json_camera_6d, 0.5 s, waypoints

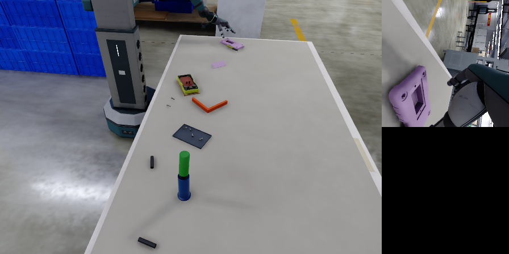R 273 -666 1848, 51 86 -1, 75 -44 49, 72, tips 15 -12 123, 15 106 124, 6 43 74. Base. Camera 1551, 0 -75 -66
{"arm": {"position": [0.273, -0.666, 1.848], "rotation": [-0.414, 0.258, 0.873, 0.752, -0.443, 0.488], "gripper": 0.072, "thumb": [0.015, -0.012, 0.123], "index": [0.015, 0.106, 0.124], "middle": [0.006, 0.043, 0.074]}, "base": [0.000, 0.000, 0.000]}

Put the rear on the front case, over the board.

{"arm": {"position": [0.275, -0.624, 1.883], "rotation": [-0.417, 0.245, 0.875, 0.758, -0.437, 0.484], "gripper": 0.072, "thumb": [0.015, -0.012, 0.123], "index": [0.015, 0.106, 0.124], "middle": [0.006, 0.043, 0.074]}, "base": [0.000, 0.000, 0.000]}
